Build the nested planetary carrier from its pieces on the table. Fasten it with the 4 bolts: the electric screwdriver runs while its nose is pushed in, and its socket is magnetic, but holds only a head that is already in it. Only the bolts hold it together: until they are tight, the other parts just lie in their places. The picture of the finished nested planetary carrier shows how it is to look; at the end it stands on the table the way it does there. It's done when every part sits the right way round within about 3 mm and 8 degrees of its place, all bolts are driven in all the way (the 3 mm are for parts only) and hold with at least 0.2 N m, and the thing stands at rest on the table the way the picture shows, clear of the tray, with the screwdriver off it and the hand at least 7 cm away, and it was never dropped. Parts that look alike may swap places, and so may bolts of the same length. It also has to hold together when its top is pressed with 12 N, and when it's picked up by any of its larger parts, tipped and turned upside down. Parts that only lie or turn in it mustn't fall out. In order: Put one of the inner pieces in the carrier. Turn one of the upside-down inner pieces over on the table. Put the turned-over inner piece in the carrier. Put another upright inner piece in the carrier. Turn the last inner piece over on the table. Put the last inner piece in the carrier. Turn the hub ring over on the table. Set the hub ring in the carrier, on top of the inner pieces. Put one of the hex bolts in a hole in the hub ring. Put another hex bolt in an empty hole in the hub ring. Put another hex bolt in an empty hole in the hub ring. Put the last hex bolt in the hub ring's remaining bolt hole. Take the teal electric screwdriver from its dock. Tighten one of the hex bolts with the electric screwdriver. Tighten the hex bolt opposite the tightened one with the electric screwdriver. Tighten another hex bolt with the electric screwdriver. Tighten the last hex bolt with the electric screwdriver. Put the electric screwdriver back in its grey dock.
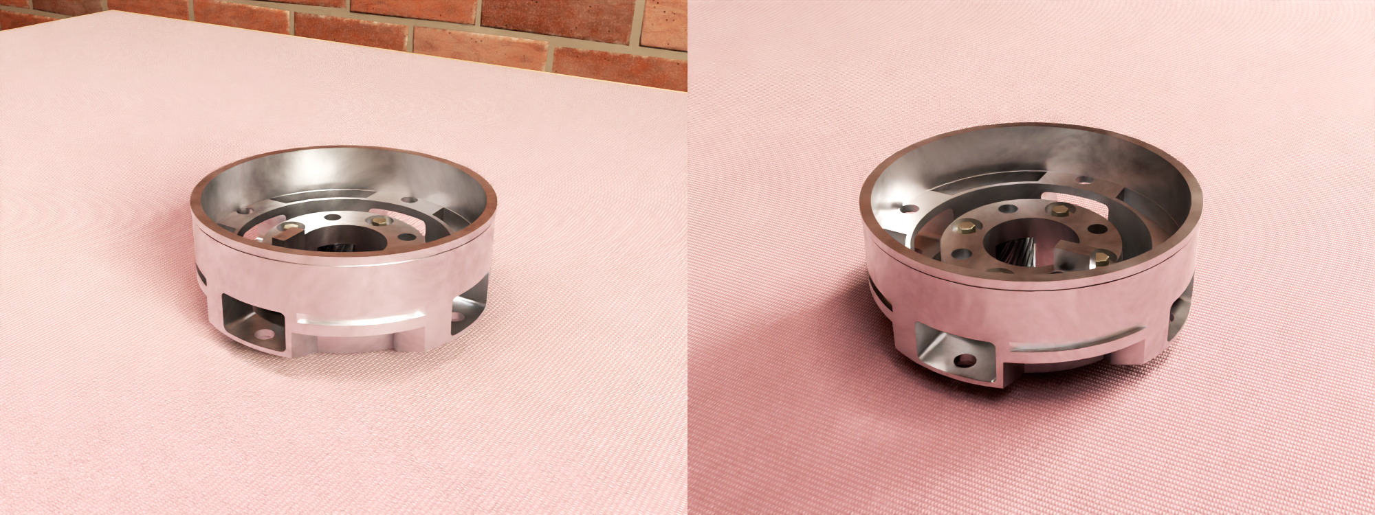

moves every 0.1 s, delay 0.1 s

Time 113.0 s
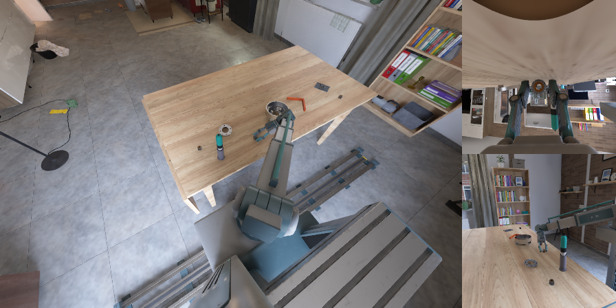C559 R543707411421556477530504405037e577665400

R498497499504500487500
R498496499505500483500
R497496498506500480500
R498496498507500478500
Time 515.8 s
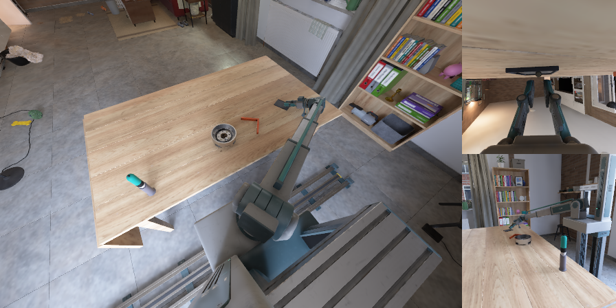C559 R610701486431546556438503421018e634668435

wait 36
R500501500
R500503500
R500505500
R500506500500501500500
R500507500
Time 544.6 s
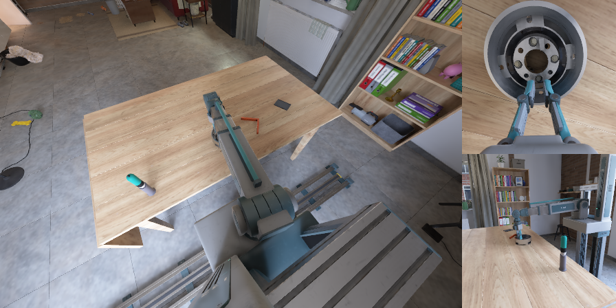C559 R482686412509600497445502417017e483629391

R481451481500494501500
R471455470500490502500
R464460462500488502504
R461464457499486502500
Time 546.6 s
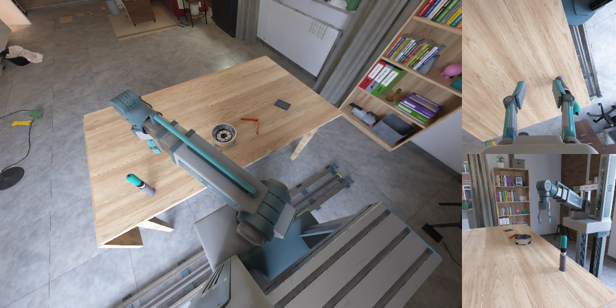C559 R418638344501600501517501402050e435590329

R451498445500486502507
R450499446500486502500
R453499450500486502500
R458499455500487501500
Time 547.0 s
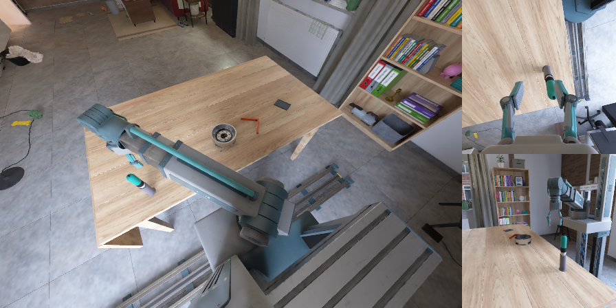C559 R402638327499600502533502405057e423589315

R466500463500489501503
R476500473500493501500
R485500483500495501500
R492500492
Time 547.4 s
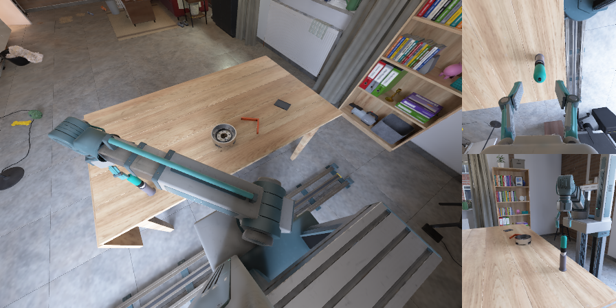C559 R392638317498600502542503409060e415589306

hold
hold
hold
R500500500
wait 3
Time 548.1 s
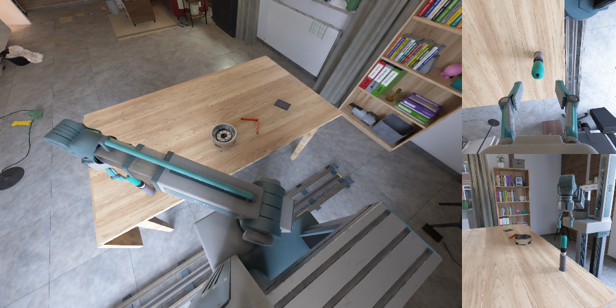C559 R391638316497600502543503410060e414589306

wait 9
R500502500500500500503
R500506501
R499514502500500500493
R498524502
R498533502500500500489
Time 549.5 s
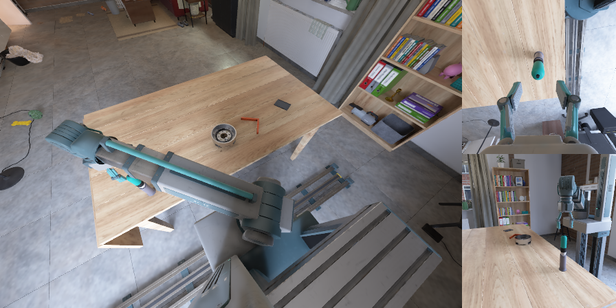C559 R391640316497600502543503410063e414592306

R498539501
R500543501
R501544500
R502543500500500500496
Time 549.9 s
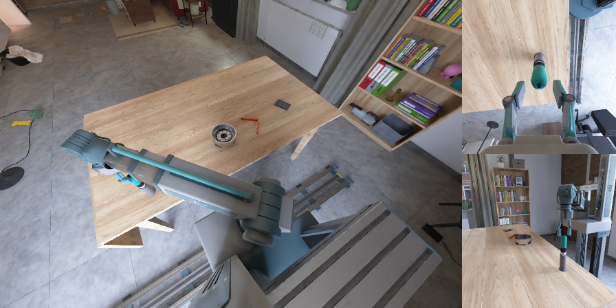C559 R391653317498600502543503410052e414603306

R502541500
R501535500
R500527500
R500517500
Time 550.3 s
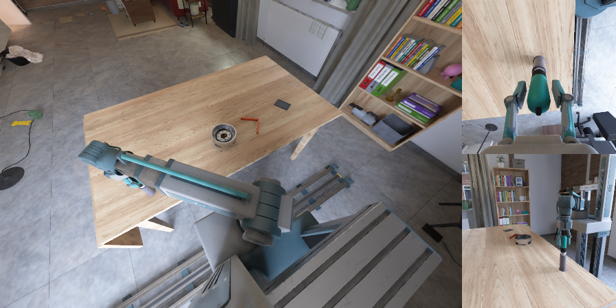C559 R391666317498600502543503410048e414613306

R500509500
hold
hold
R500500500500500500460
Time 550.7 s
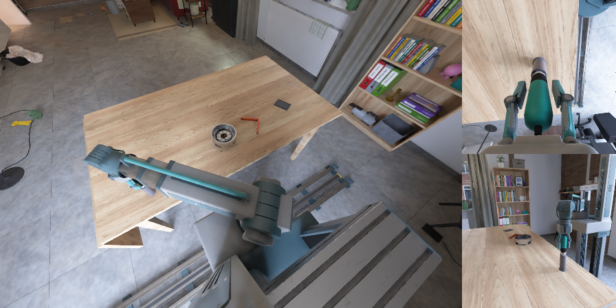C559 R391669317498600502543503410048e415615306

R500500500500500500460
R500500500500500500460
R500500500500500500466
hold
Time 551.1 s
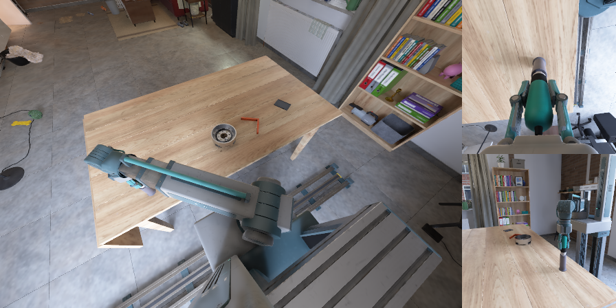C559 R391669317498600502543503410034e415615306

hold
hold
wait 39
R500495500
R500489500
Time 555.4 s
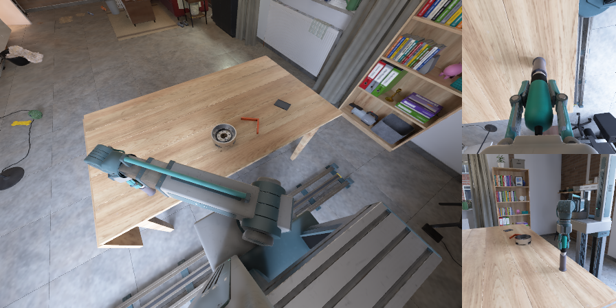C559 R391669317498600502543503410034e415614306

R500476500
R500463501
R500450500
R500442500
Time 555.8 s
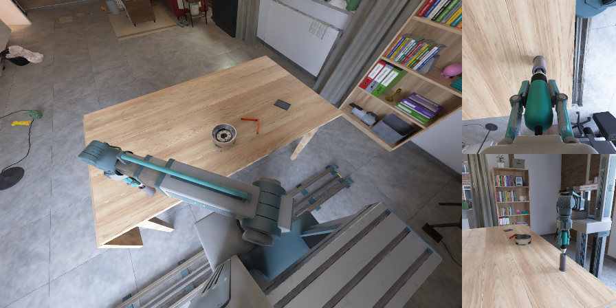C559 R391659317498600502543503410034e414606306

R501442500
R502449501
R508464506
R516479512
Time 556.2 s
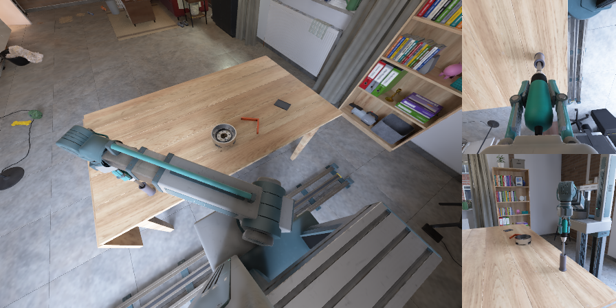C559 R392642317498600502543503410034e415593307

R528491522
R538497531
R547499538
R552500541
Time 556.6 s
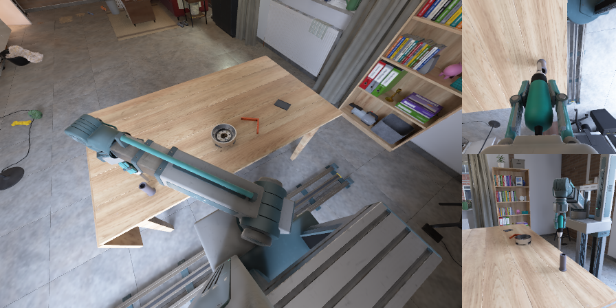C559 R402640326497600502543503410034e424591314

R556501543
R558501543
R559501543
R559500542
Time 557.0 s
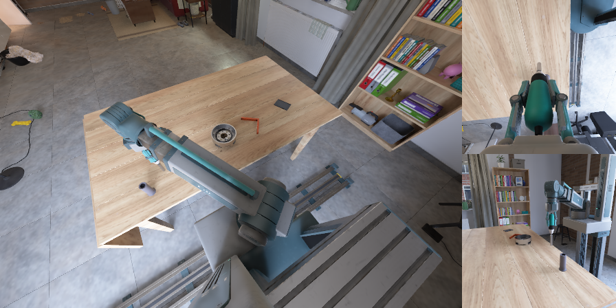C559 R420641340497600502543503410034e441592324

R558501541
R557501541
R557501542
R556501543
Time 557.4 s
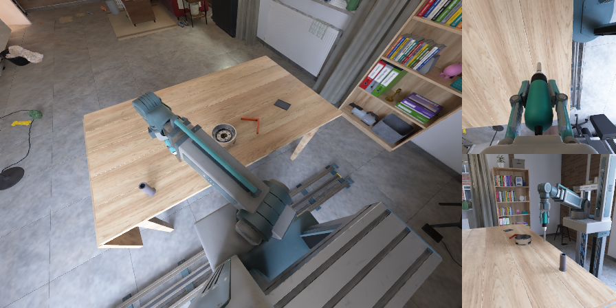C559 R438641354497600502543503410034e456593335

R557501543
R557501543
R557500543
R556500542
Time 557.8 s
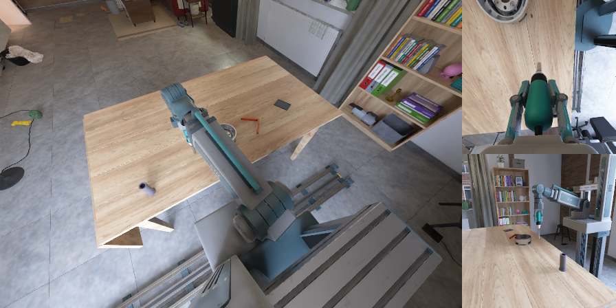C559 R457642367497600502543503410034e471593345

R555501542
R555502542
R554502542
R552502541
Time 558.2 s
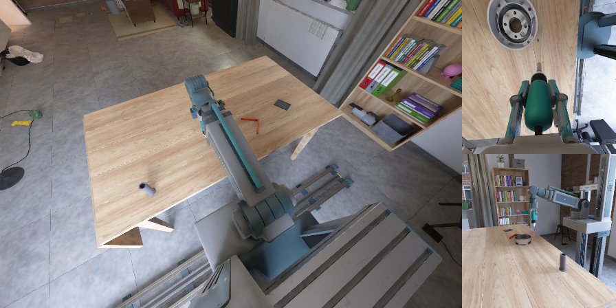C559 R474643381497600502543503410034e485594356

R544507535
R534512528
R521516518
R511516510
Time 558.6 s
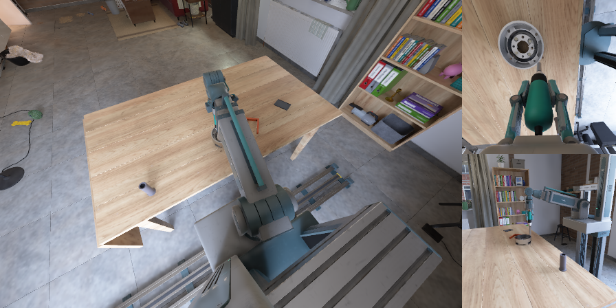C559 R486646391497600502543503410034e494597365

R505511504
hold
hold
hold
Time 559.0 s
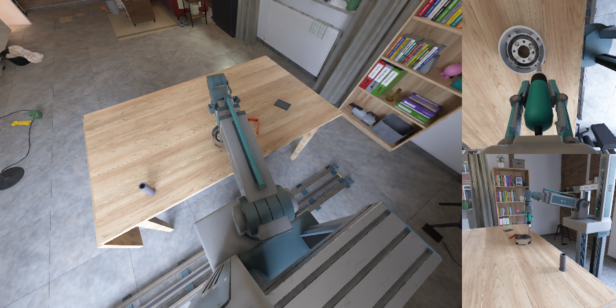C559 R487649392498600502543503410034e495599365

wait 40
R500499501
R500500503
R501502507501500502500
R502506513502500504500
R504510519503500505500
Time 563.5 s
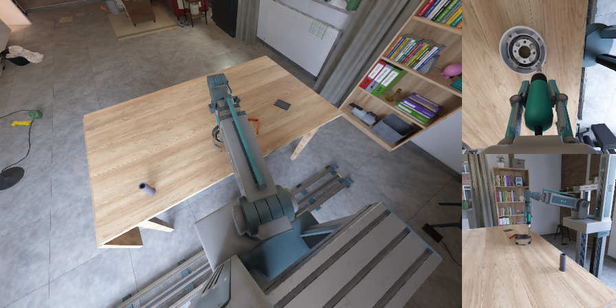C559 R487650394496600503543504410034e496600367

R504515519503500505500
R503518515502500504500
R502517509
R502512504
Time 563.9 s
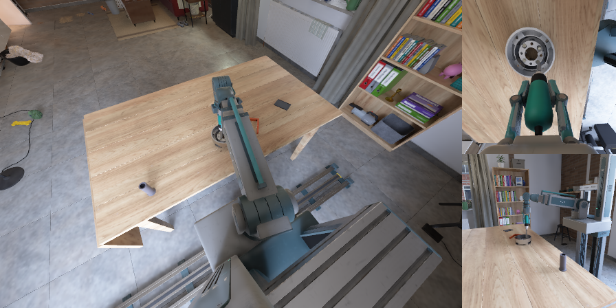C559 R488655399491599505543508410034e498604370

R501507501
hold
hold
R500499500
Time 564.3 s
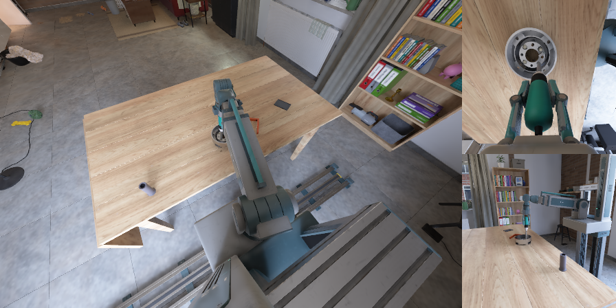C559 R489658399491599505543509410034e499606370

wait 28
R500500500
R500502500
R500503500
R500504499500500501500
R500504499
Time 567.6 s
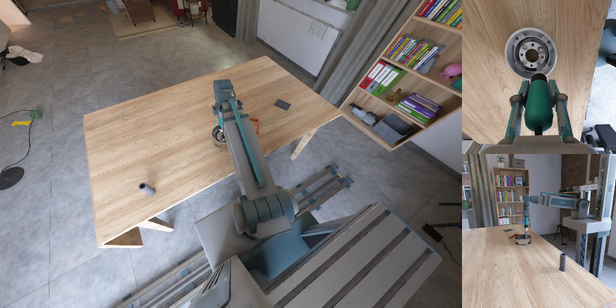C559 R489658399491599505543508410034e499607370

R500504500
R500505500
R500505501
R500505500
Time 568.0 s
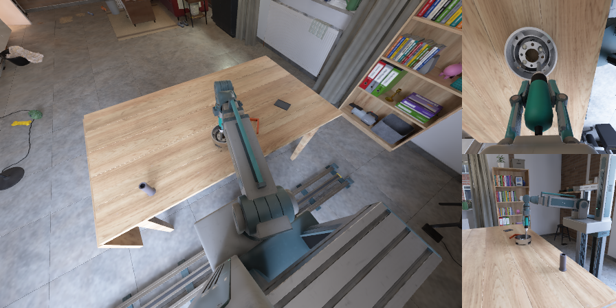C559 R489659399490599505542509410034e499607370

hold
hold
R500502499
R499502500499501498500
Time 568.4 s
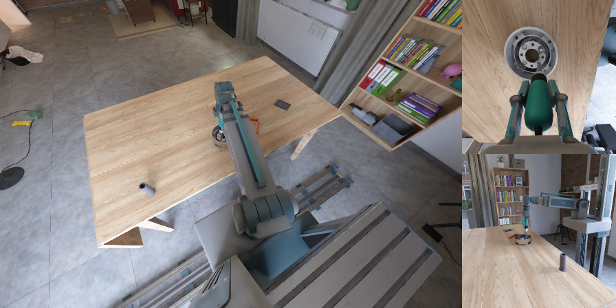C559 R489660399489599506542510410034e499608370

R497502501499501497500
R495502502498500496500
R494502503497500495500
R494502503497500495500
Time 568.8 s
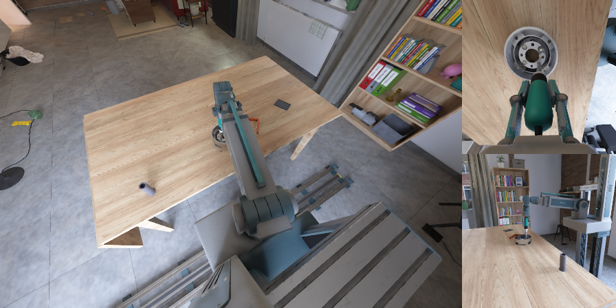C559 R487660400492600505542508410034e497608371

R494502503497500496500
R495502502498500496500
R497503502
hold
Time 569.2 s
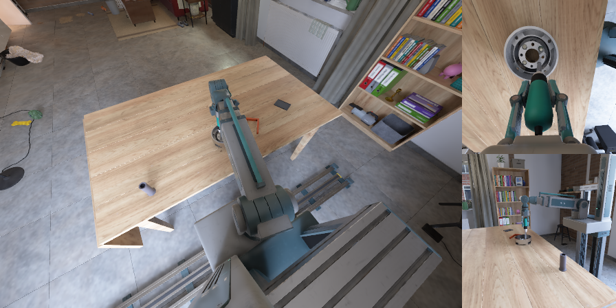C559 R486660401497600502542504410034e493608374

hold
hold
hold
R500503500
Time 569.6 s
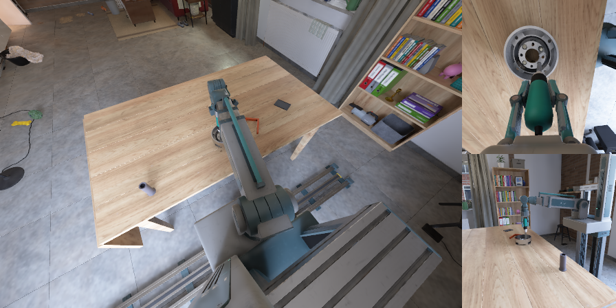C559 R485660401497600502543503410034e493608374

hold
hold
R499503500
hold
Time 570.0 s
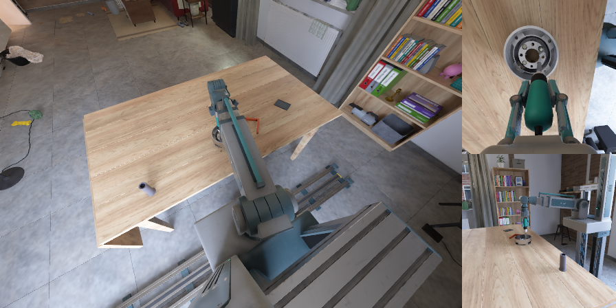C559 R485661401497600502543503410034e493608374

R500503500
R500503500
R500503500
R500503500
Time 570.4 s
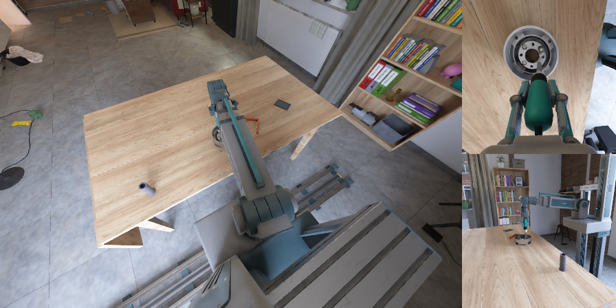C559 R485661401497600502543503410034e493608374

R500503500
hold
R500503500
R500504500
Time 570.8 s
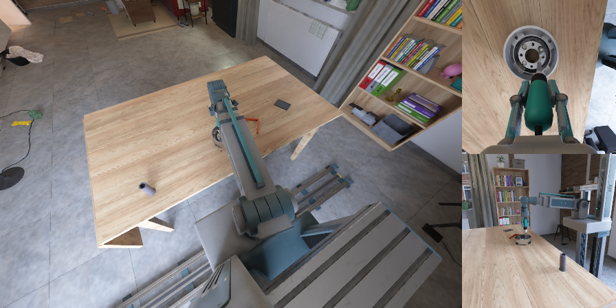C559 R485661401497600502543503410034e493609374

hold
hold
hold
hold
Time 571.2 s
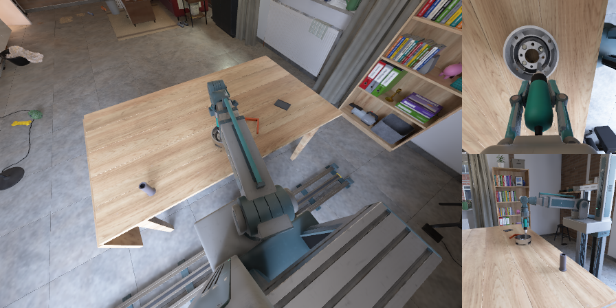C559 R485662401497600502543503410034e493609374

hold
hold
hold
hold
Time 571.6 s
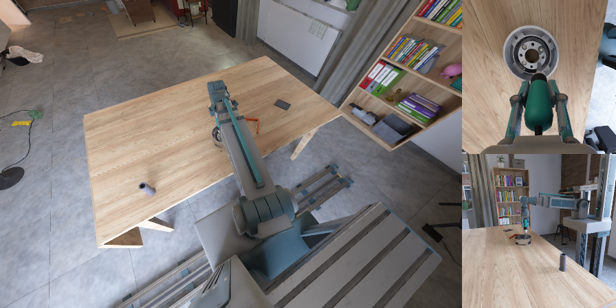C559 R485662401498600502543503410034e493609374

hold
hold
hold
hold
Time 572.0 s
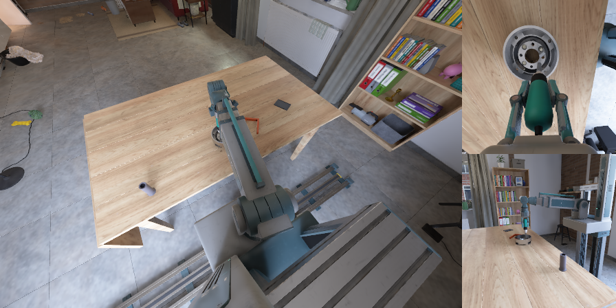C559 R485662401497600502543503410034e493609374

hold
hold
hold
hold
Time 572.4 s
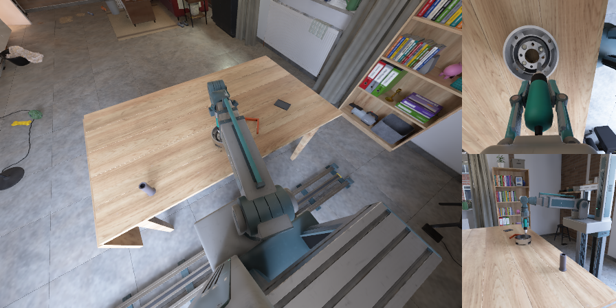C559 R485662401497600502543503410034e493609374

hold
hold
hold
hold
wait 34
